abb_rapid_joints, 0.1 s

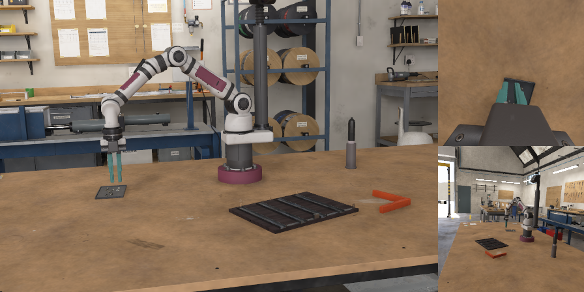R joints 73 48 82 -16 59 -90, 136 -459 70, 0 0 -100, 2 -100 0, 13. Camera 1698 -378 447, -97 17 -18, 18 98 -3
MoveAbsJ [73.5,48.0,81.5,-15.8,59.0,-90.4], vmax, fine, tool0;
g_MoveTo 13.2;

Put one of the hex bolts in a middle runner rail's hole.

MoveAbsJ [77.1,50.3,77.5,-17.0,61.2,-93.6], vmax, fine, tool0;
g_MoveTo 16.2;
